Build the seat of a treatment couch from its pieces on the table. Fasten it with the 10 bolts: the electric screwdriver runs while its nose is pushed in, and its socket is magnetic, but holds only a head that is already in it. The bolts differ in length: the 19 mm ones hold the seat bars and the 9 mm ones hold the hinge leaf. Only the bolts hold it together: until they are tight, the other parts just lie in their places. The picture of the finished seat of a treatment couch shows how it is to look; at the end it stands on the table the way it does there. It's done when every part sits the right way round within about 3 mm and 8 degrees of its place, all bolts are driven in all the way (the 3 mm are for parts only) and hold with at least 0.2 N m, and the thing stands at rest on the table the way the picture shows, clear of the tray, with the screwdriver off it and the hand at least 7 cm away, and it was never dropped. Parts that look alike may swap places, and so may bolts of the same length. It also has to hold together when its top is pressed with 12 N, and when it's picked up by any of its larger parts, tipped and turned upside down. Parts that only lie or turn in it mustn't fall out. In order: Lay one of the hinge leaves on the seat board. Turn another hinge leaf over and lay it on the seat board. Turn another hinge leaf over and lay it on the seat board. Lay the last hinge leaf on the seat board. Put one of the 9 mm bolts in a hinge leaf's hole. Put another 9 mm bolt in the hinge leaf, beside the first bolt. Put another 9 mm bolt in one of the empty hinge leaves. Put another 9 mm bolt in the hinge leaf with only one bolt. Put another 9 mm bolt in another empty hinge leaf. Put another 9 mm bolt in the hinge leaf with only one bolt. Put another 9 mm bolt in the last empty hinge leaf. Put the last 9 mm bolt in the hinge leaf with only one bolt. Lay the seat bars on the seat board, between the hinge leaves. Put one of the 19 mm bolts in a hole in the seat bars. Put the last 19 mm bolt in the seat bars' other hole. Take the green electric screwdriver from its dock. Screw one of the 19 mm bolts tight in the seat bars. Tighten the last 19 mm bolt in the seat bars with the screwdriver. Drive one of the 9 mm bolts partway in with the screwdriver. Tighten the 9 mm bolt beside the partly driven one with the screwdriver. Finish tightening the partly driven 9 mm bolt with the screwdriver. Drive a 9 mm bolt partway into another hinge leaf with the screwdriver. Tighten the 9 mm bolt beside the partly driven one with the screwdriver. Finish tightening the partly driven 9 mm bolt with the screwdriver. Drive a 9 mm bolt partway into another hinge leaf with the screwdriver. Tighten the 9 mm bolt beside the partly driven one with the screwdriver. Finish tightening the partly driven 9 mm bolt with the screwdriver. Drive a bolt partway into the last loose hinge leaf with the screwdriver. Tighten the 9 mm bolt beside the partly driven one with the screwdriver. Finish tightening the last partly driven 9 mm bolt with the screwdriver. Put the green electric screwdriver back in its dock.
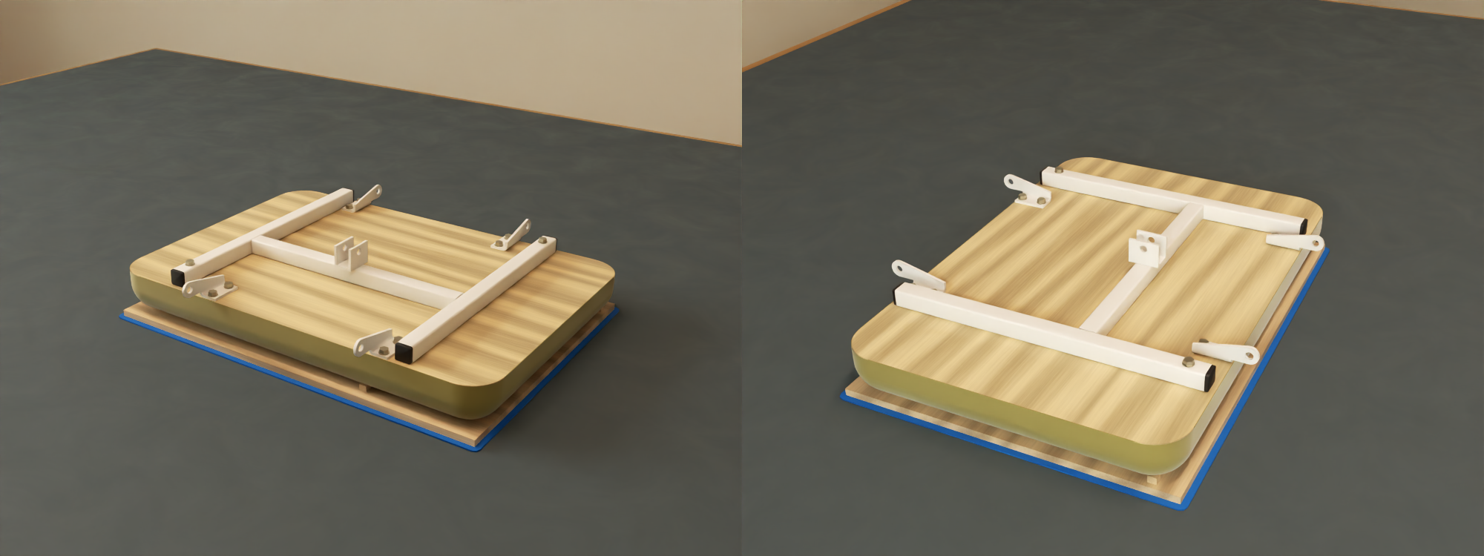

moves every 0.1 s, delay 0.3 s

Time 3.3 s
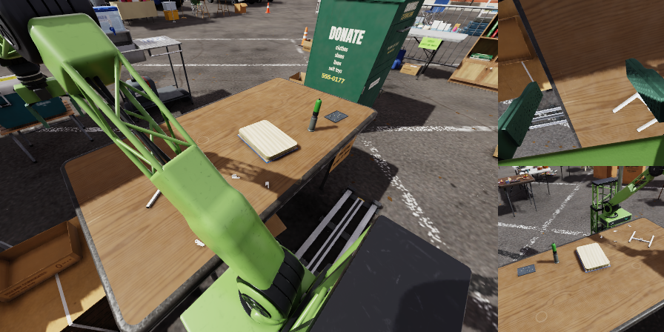C545 R320600414499600501571500570104e414511352

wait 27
R500498500
R500492500e500492500
R500485500e500484500
R500477500e500476500
R500474500e500472500
R500470500e500468500
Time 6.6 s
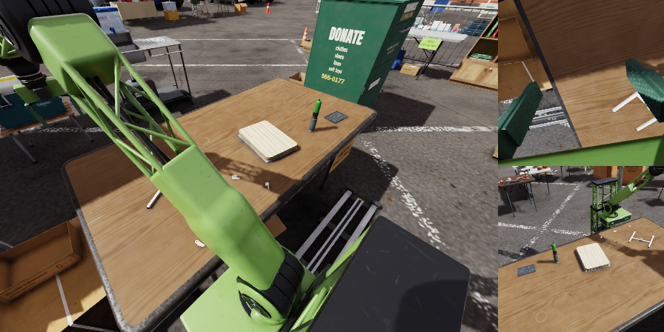C545 R320599414499600501571500570104e414511352

R500469500e499466501
R500470500e498465501
R500474500e497466502
R499480500e497470502
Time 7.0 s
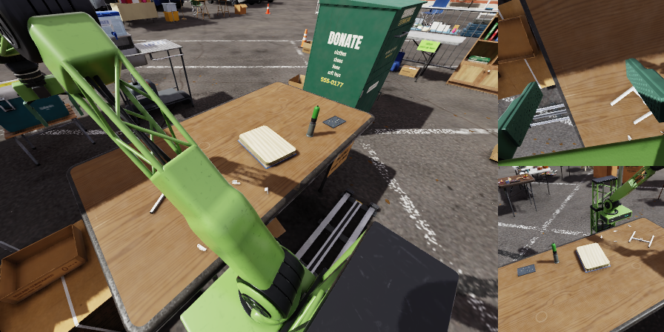C545 R320597414499600501571500570104e415511351

R499488501e496477502
hold
hold
hold
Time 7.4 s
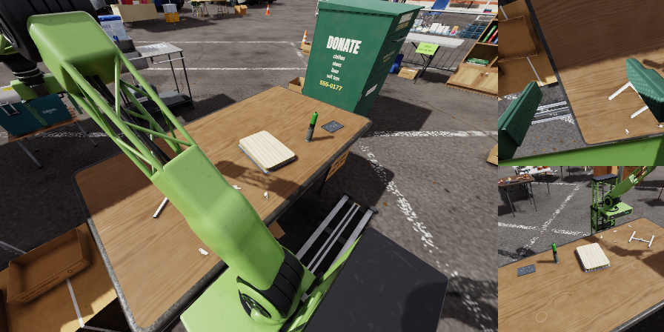C545 R320597414499600501571500570104e415512351

hold
hold
hold
hold
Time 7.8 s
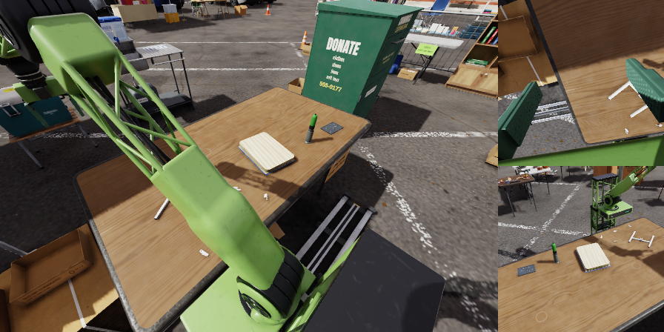C545 R320599414499600501571500570104e414511352

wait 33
R501501500500499500500
R504504500500497500500
R511509502500493500500
R518515503500488500500
R526522505500483500500
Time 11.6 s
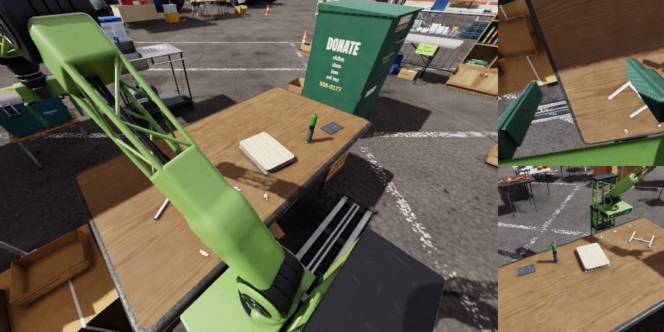C545 R321599414499600501570500571104e415511352

R532528505500479500500
R536531506500476500500
R538532506500475500500
R538533506500475500500
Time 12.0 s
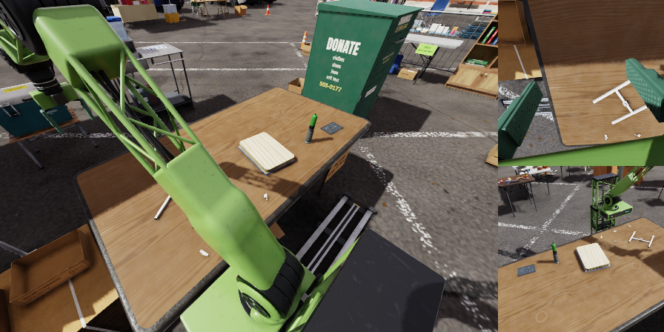C545 R331609416499600500551500586104e420507353

R538533507500475500500
R538533507500475499500
R539532508500475499500
R538533508500474500500
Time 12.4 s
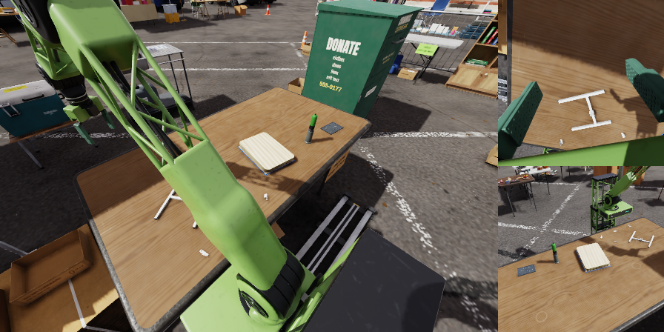C545 R347623419499600500516500599104e427504355

R538532507500474500500
R538532507500475500500
R538532507500475500500
R538532507500475499500
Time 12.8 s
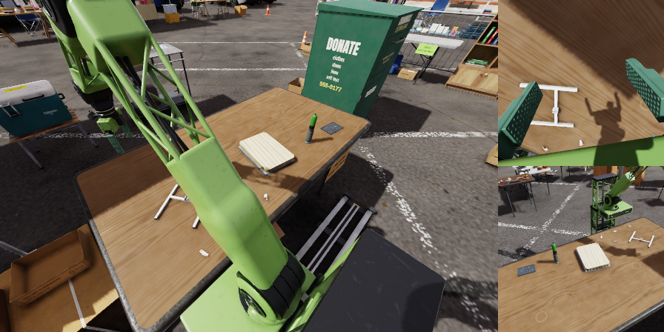C545 R363637422499600499477501597104e432503360

R537533507500475499500
R537534507500475500500
R538534507500475500500
R538534507500475500500
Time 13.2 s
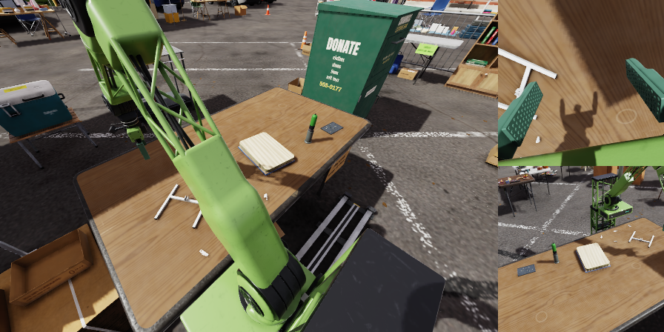C545 R379651425500600499443501582104e436505367

R537533506500475500500
R536531506501475500500
R534528505501477499500
R528524505500482499500
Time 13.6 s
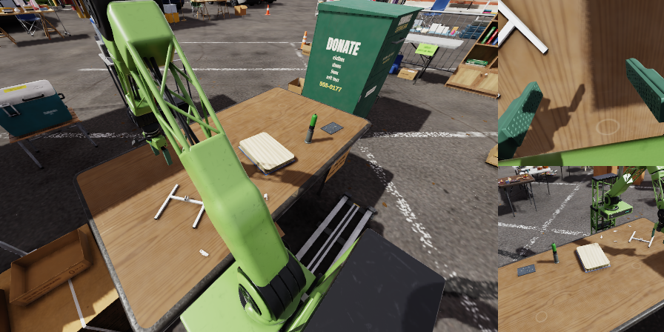C545 R395666428500600499417501555104e439509376

R520517503500487500500
R511510502500492500500
R505505500
R502502500500499500500
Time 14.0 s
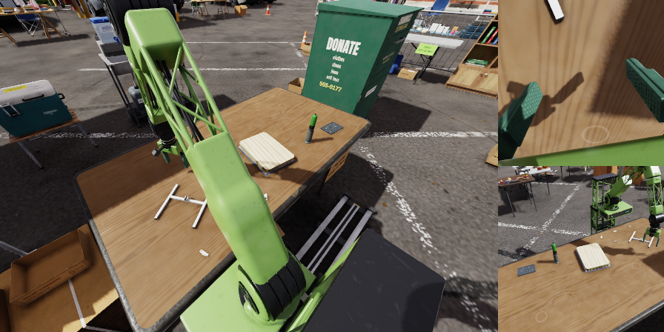C545 R406675429501600499405501532104e441512382

hold
hold
R499500500
hold
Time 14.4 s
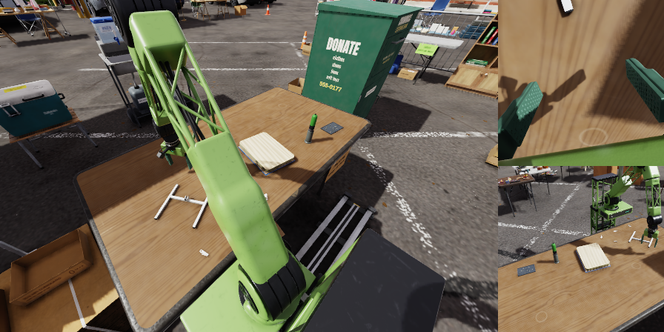C545 R408678430501600499404501526104e442513384

hold
B500501498
B500506492
B500514481
B500524468
B499532457
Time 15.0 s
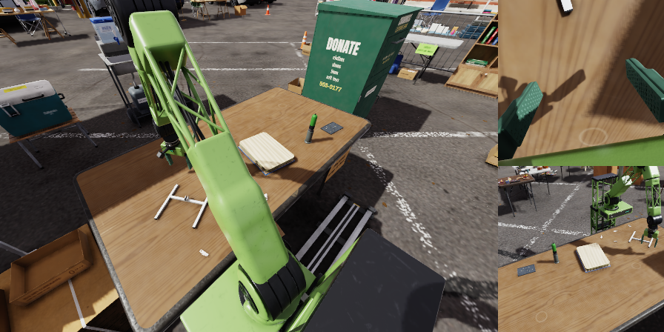C545 R408677430501600499404501527104e442513384

B497540448
B496546440
B494552432
B490556426
